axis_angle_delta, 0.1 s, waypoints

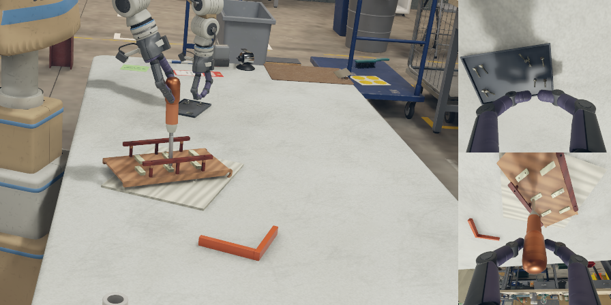R 501 -178 221, 45 8 -89, -14 99 1, 29, tips 0 -24 145, 0 22 146. L 404 419 30, 1 7 -100, 17 98 7, 8, tips 0 13 130, 0 -12 130. Base. Camera 1027 -1787 739, -21 91 -36, 96 26 9

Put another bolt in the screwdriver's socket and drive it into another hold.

right position: 0.0 0.0 -0.3; rotation: 0.72 0.47 -0.51 0.2; gripper: 1.5; thumb: 0.0 2.4 -1.0; index: 0.0 -3.3 -1.6
left position: 0.0 0.0 0.1; rotation: -0.63 0.25 0.73 0.8; gripper: 0.9; thumb: 0.0 0.0 0.0; index: 0.0 0.0 0.0
base: 0.0 0.0 0.0
